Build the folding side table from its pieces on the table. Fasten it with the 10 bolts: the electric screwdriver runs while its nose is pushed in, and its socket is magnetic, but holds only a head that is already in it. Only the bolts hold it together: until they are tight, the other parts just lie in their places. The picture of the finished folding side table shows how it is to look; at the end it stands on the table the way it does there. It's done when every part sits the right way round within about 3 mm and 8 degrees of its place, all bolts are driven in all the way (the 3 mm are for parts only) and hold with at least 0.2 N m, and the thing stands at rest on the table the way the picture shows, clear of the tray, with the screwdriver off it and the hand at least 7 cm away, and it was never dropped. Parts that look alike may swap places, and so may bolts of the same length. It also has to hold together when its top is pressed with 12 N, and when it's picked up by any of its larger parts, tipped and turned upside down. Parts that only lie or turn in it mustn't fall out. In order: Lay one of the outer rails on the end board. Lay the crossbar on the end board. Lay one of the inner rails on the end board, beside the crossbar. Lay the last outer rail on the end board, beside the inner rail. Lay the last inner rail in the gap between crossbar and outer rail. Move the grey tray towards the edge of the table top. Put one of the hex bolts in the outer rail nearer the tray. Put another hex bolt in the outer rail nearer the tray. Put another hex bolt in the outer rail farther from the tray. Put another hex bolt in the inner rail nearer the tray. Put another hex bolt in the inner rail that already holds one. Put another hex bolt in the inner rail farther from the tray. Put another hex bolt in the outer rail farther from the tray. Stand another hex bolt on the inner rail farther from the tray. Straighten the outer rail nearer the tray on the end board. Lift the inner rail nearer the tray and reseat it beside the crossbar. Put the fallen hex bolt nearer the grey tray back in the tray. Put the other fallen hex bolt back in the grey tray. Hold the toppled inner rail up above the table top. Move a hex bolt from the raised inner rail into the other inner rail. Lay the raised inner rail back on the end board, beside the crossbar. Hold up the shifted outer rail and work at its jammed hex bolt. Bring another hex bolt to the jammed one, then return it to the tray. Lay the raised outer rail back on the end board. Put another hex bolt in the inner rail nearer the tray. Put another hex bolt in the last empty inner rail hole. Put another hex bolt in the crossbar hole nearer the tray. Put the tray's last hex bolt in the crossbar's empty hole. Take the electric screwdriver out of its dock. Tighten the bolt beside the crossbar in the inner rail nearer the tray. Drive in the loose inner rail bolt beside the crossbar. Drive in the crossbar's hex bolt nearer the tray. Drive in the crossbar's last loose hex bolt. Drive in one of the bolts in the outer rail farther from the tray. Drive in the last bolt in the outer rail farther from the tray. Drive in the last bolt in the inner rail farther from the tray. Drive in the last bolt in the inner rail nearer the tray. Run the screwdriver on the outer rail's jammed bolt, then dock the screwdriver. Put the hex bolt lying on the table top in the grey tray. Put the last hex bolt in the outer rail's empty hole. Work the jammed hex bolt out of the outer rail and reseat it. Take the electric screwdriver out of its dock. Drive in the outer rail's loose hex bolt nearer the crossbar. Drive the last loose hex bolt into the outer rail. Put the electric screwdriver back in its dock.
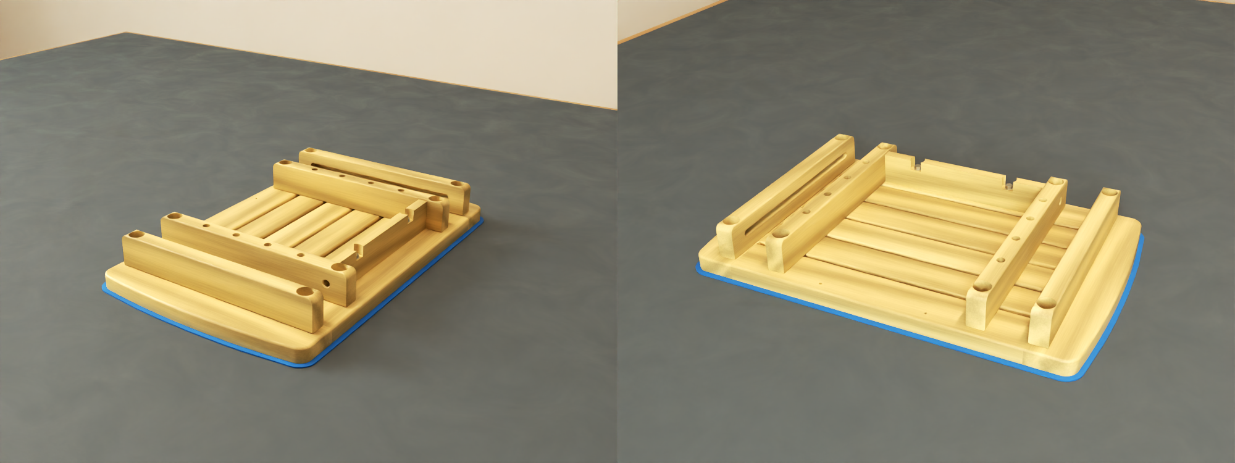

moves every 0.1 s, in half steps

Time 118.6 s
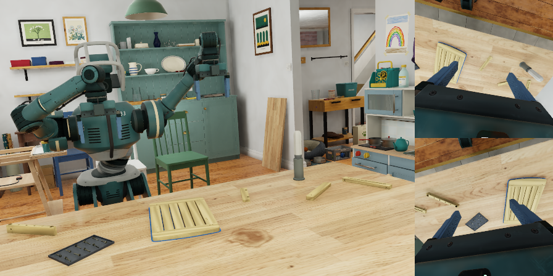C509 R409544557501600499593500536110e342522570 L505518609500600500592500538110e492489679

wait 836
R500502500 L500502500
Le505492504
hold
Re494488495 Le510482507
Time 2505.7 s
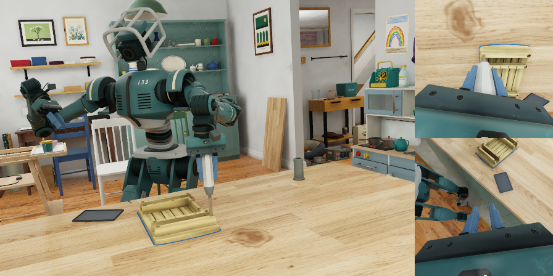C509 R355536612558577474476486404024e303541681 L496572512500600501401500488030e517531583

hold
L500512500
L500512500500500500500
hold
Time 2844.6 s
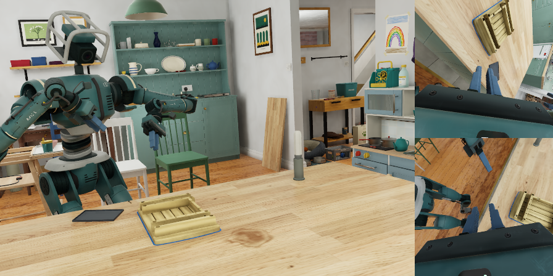C509 R403537578544571555583492444024e320544547 L443564614503571429457437435012e474530719

L458542476495510464500
L460542477495508464500
L459540479497508465500
L459540479498508463500
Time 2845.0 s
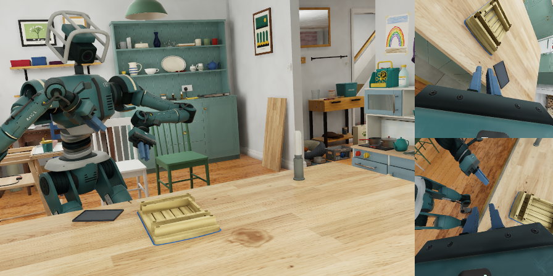C509 R403537578544572555583492444024e320544547 L432574608518566427436451441012e472540707

L459542479498508463500
L459542481499508464500
L461542483502508464500
L460544480503508462500
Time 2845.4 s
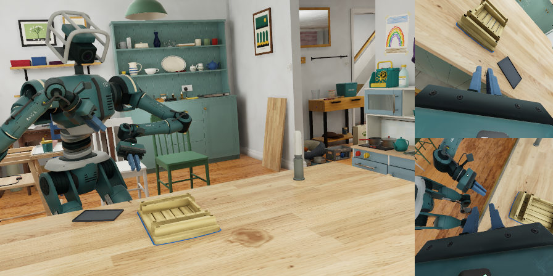C509 R403537578544572555583492444024e320544547 L423583604531559426421472445012e466549694

L460546480503506462500
L461546483504506465500
L465546483503504470500
L472546484504504475500
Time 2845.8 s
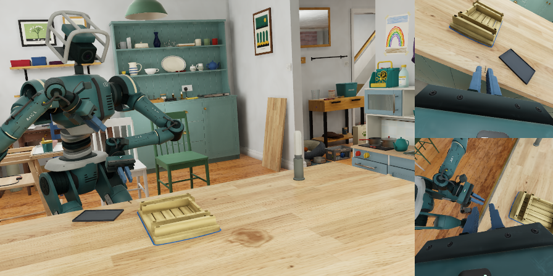C509 R403537578544572555583492444024e320544547 L415593600542552426415494448012e457557681

L476548485503502482500
L486540489502500491500
L495530494
L500516497
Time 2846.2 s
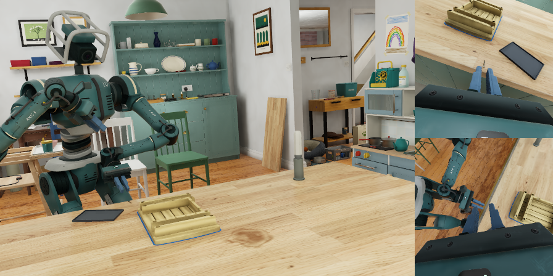C509 R403537578544571555583492444024e320544547 L413601598545550426415500448012e451561677

L501508498500502500500
L500502500
hold
hold
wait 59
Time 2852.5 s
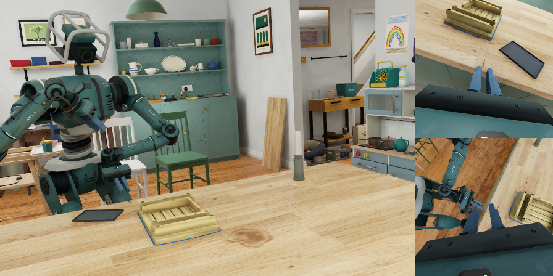C509 R403537578544571555583492444024e320544547 L413601598544550426414500449012e451561677

L501502496500498500500
L503504492
L504504491500498500500
L504502491500496500500
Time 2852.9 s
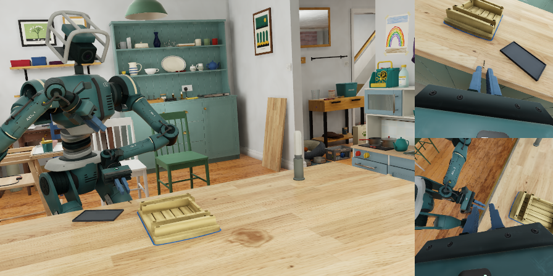C509 R403537578544571555583492444024e320544547 L414602596546550426415500447012e451561677

L503504490
L503504490500498500500
L504504491
L504504491
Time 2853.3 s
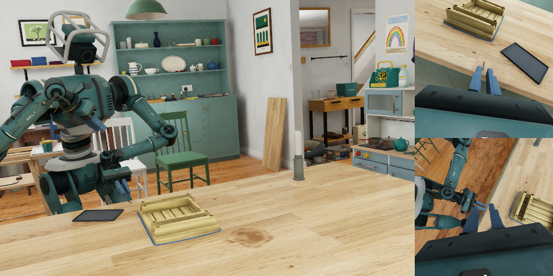C509 R403537578544571555583492444024e320544547 L414603594547550427416500446012e450561675

L506504492
L506504492
L507504490
L506504489
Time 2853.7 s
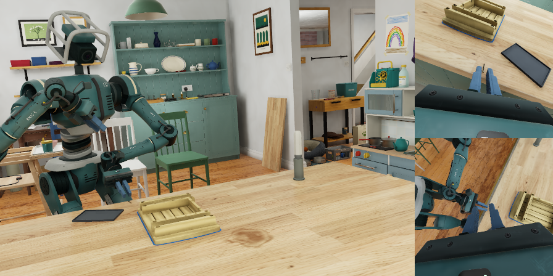C509 R403537578544571555583492444024e320544547 L416604592547550427416500446012e450561675

L504504491
L505506494
L506506492
L506506492
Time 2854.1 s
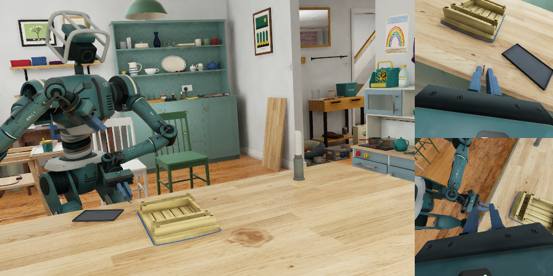C509 R403537578544571555583492444024e320544547 L417605590547550427416500446012e450561674

L504506491
L502506494
L502506497
L501506498
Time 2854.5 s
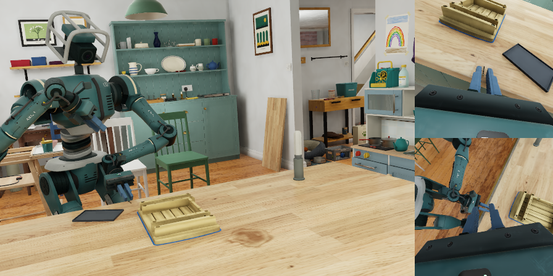C509 R403537578544571555583492444024e320544547 L418606589547550427416500446012e449561674

L500506497
L498504499
L498504499
L500504500
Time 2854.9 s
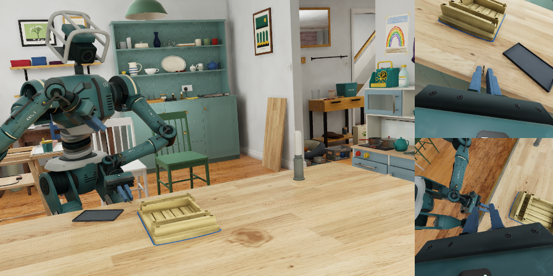C509 R403537578544571555583492444024e320544547 L418607589547550427416500446012e449561674

L500504500
hold
L500504500
hold
L500500500
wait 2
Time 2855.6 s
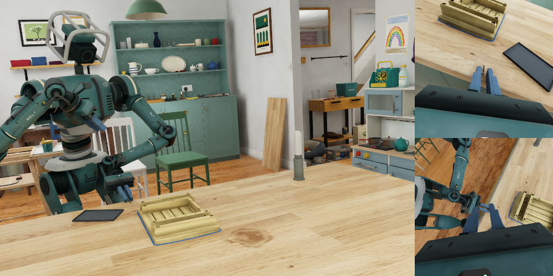C509 R403537578544571555583492444024e320544547 L418608589547550427416500446012e449561674

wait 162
L503498500
L504498498
hold
hold
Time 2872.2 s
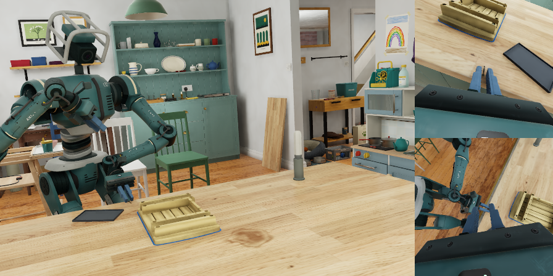C509 R403537578544571555583492444024e320544547 L418607588547550427416500446012e449561674

L500502500
hold
L500504500
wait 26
L501502498502500501488
hold
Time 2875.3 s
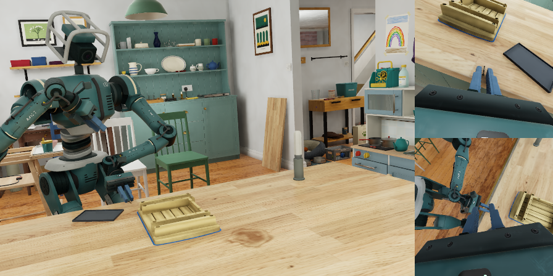C509 R403537578544571555583492444024e320544547 L418608588546550427416499446009e449561674

hold
hold
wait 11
L500500500
L500498500
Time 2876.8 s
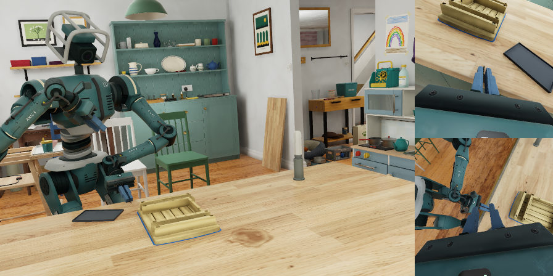C509 R403537578544571555583492444024e320544547 L418608588547551427416500446006e449561674

L500494500
L500490500
L500488500
L500484500
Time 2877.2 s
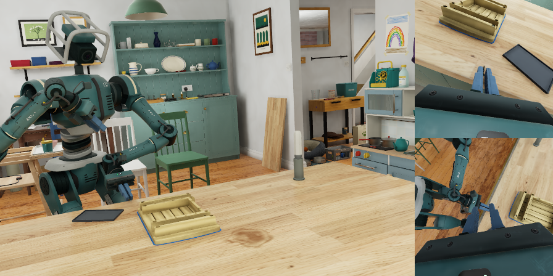C509 R403537578544571555583492444024e320544547 L418606588546551427416500446006e450560674

L500482500
L500486500
L500492500
hold
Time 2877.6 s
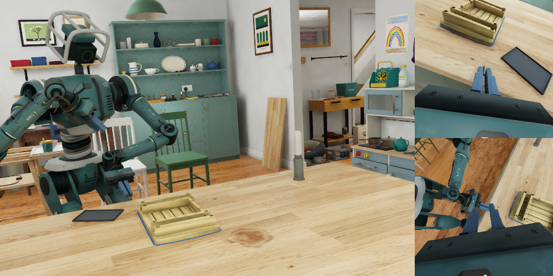C509 R403537578544571555583492444024e320544547 L418603588546551427416500446006e451560674

hold
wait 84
L500494500
L498478499
L506460495
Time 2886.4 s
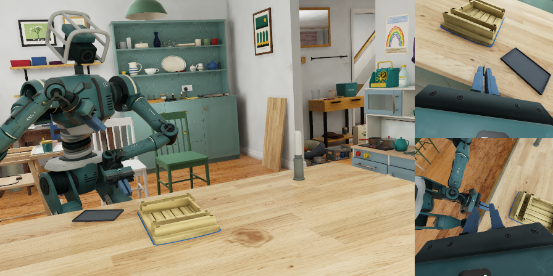C509 R403537578544571555583492444024e320544547 L418601588546551427416499446006e451559674

L518440489500498500500
L530426490500496500500
L535418497498494499500
L535416507498494499500
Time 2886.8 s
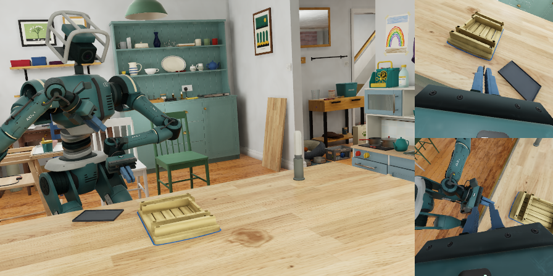C509 R403537578544571555583492444024e320544547 L424586587548550428417499444006e456553673

L535416517501492498500
L532420524
L527428528500496500500
L521442526
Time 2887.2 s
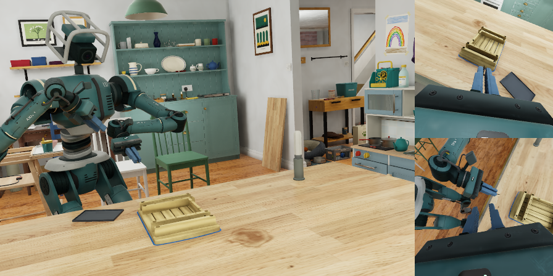C509 R403537578544571555583492444024e320544547 L430569592551551430419500441006e462545675

L513460520500498500500
L506476512
hold
L502498501
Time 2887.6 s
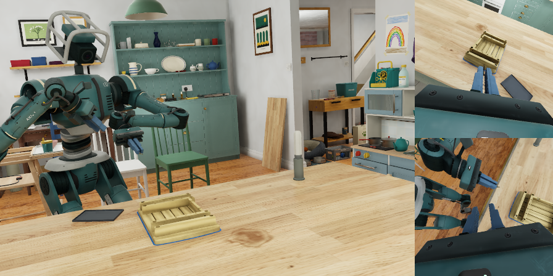C509 R403537578544571555583492444024e320544547 L432563595552551431420500440006e464543677

hold
hold
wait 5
B501501496
B503504487
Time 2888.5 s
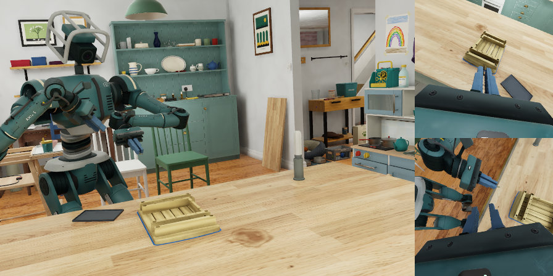C509 R403537578544571554582492443024e319544547 L432563594551551430419500441006e465543677

B505508476
B507512464
B510515454
B512517444
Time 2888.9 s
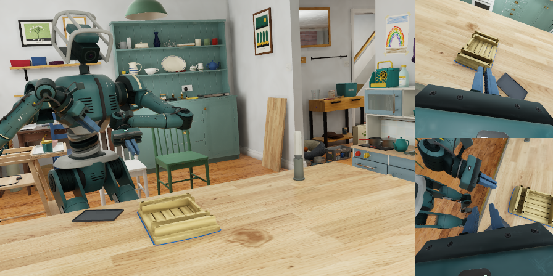C509 R398537575550571549575492434024e313544553 L429563588543551425413500450006e470543667

B514520436
B515522430
B517523425
B518524422
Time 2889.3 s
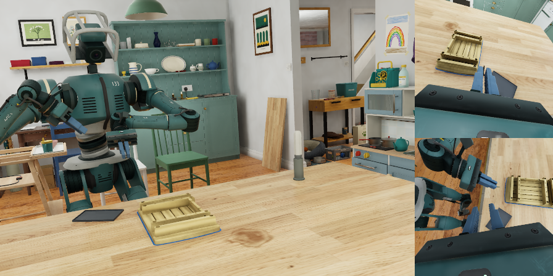C509 R388537571560571537559492420024e301544567 L421563577526551418405500470006e478543646

B518524422
B517524422
B516523425
B515522429
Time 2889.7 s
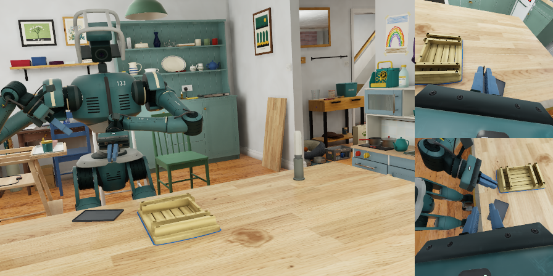C509 R377537568566571522539492408024e291544585 L411563567506551414400500493006e482543621

B514520435
B513518442
B511516451
B508512461
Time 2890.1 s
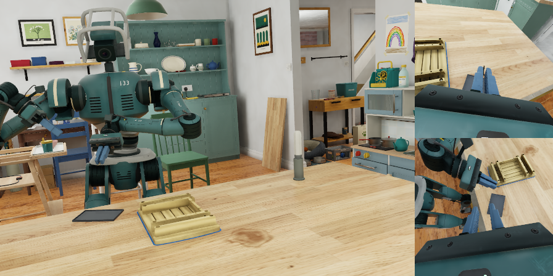C509 R369537568569571511523492403024e287544600 L402563561492551414400500510006e481543602

B506509471
B503505483
hold
hold
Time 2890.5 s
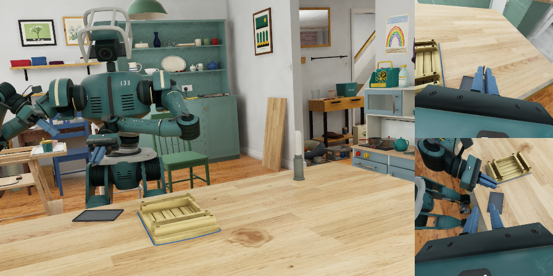C509 R367537569570571508519492402024e286544606 L399563560488551415401500514006e480543596

hold
hold
hold
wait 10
L500510500
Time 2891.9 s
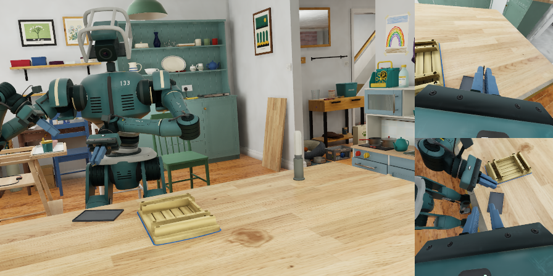C509 R367537569569571508519492402024e286544605 L399563560488551415401500514006e480543596

L500528500
L499554502
L499574502
L500590503
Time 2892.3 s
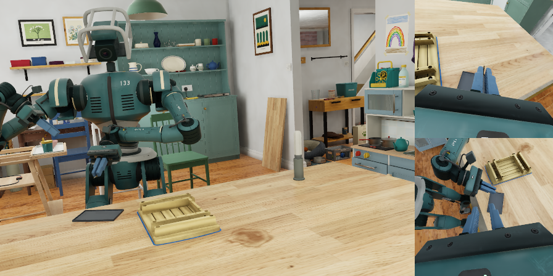C509 R367537569569571508519492402024e286544605 L399576561488551415401500514006e480547599

L500598503
L500596503
L499590502
L497572500
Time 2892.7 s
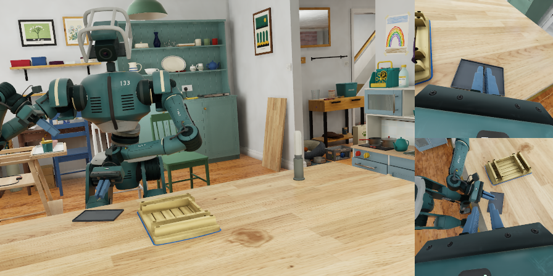C509 R367537569569571508519492402024e286544605 L399596561488551415401500514006e480555604

L497550500
L500526500
hold
hold
L500500500
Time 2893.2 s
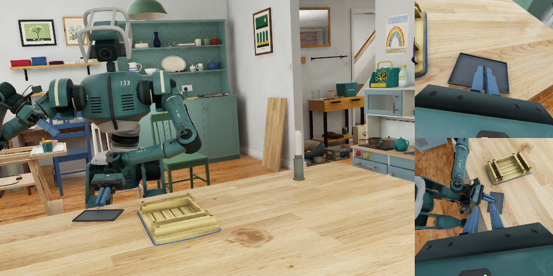C509 R367537569569571508519492402024e286544605 L399601561488551415401500514006e479558605

hold
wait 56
L498502496
L499504492
L498504489
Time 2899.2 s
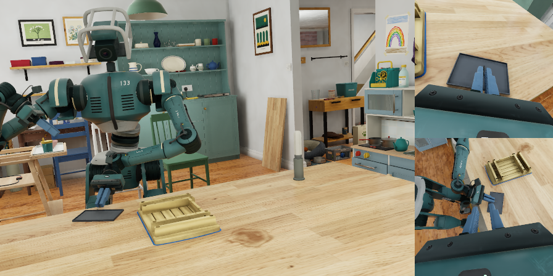C509 R367537569569571508519492402024e286544605 L399601560488551415401500514006e479558605

L498504489
L498504489
L498504489
L498504489
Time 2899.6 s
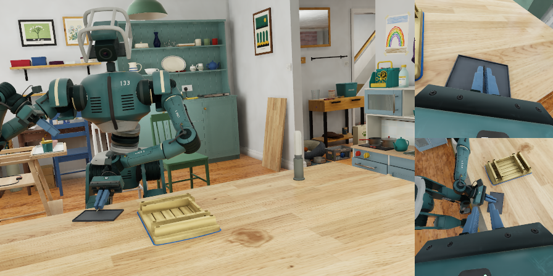C509 R367537569569571508519492402024e286544605 L398602558488551415401500514006e478557605

L498506489
L500506490
L500504490
L498504489
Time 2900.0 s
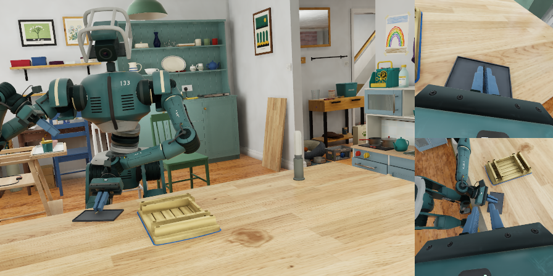C509 R367537569569571508519492402024e286544605 L398603555488551415401500514006e478557605

L497506490
L497506490
L499506492
L499506492
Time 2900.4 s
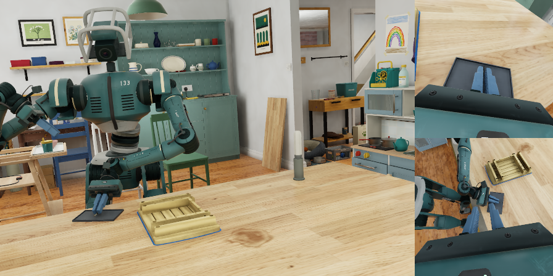C509 R367537569569571508519492402024e286544605 L398605553488551415401500514006e477557604

L498506493
L499506494
L500506497
L500506500
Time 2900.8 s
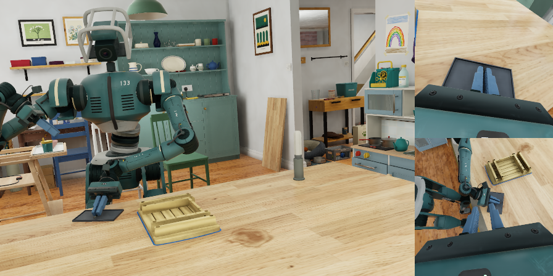C509 R367537569569571508519492402024e286544605 L397606552488551415401500514006e476557604

hold
L500504500
hold
L500502500
L502504501
hold
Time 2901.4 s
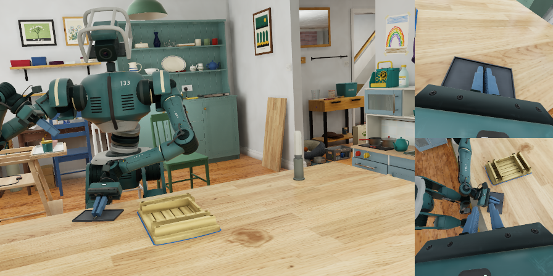C509 R367537569569571508519492402024e286544605 L397606552488550414401500514006e476558604

L500500500500500500500
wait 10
L502500501500500500514
L502500501502500501504
hold
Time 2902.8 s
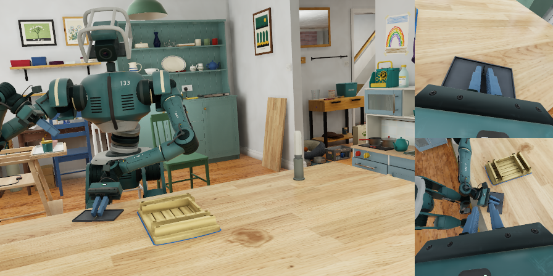C509 R367537569569571508519492402024e286544605 L398606552488551415401499514014e476558605

L498500499500500500500
hold
L500500500
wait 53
L498500499
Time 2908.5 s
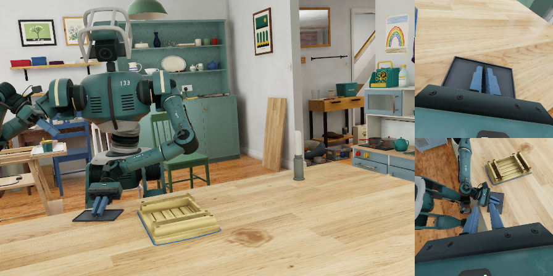C509 R367537569569571508519492402024e286544605 L398606552488551415401499514010e476558605

hold
L500500497
L501502498
hold
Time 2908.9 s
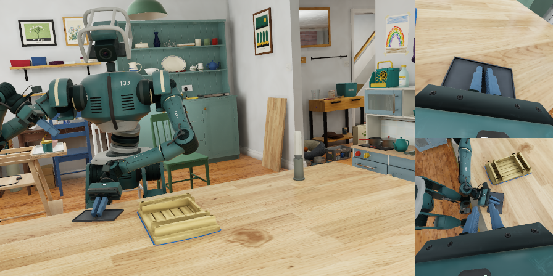C509 R367537569569571508519492402024e286544605 L397606552488551415401499514010e476558604

L500504500
hold
hold
L499502502501500498490
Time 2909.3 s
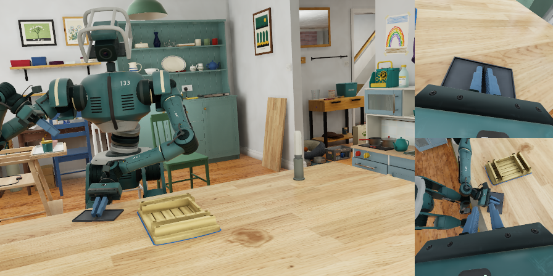C509 R367537569569571508519492402024e286544605 L397607552488550414401500514008e476558605

hold
hold
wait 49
L500498500
L500494500502500504500
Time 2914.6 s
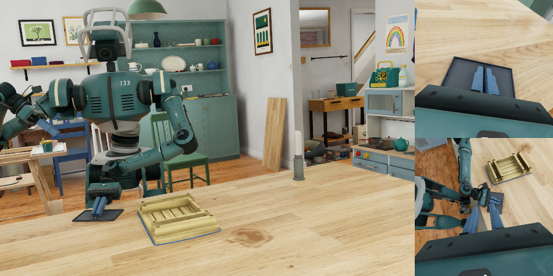C509 R367537569569571508519492402024e286544605 L397606552488551415401500514006e476558604

L500486500504496508500
L502482501506492512500
L502482501511488518500
L502482501513484525500
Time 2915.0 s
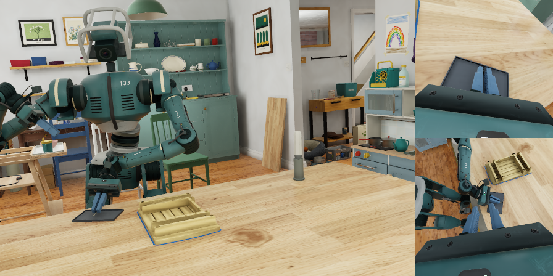C509 R367537569570571508519492402024e286544605 L398603552488555417401488507006e477558605

L502482501517480528500
L503484502517478528500
L504484501517480528500
L506484499517478528500
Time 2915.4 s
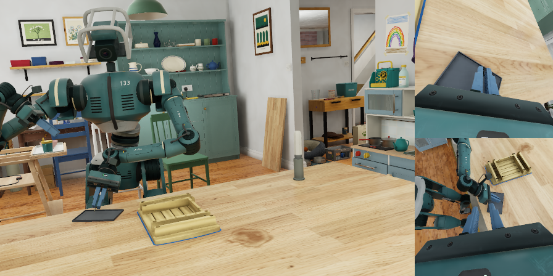C509 R367537569570571508519492402024e286544605 L398599552488562423406467489006e479559607

L507484500517478528500
L506484502515478526500
L509484502516476525500
L510484500516476525500
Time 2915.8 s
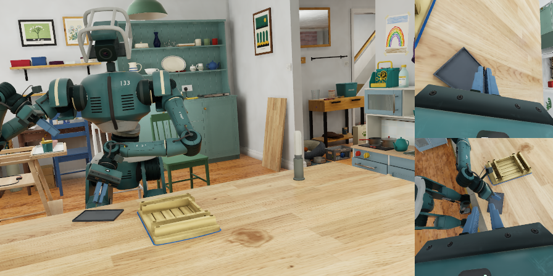C509 R367537569570571508519492402024e286544605 L400595552488569428418452468006e480561609

L510484500516476525500
L510484500515474524500
L510486500516474522500
L512488501516474522500
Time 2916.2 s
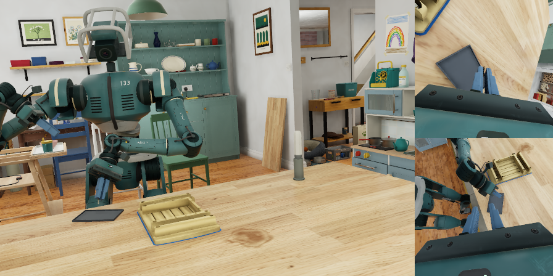C509 R367537569570571508519492402024e286544605 L402592552488575435436444448006e480562610

L512488501516472522500
L514486501516472522500
L513486500517472521500
L514486498517472521500
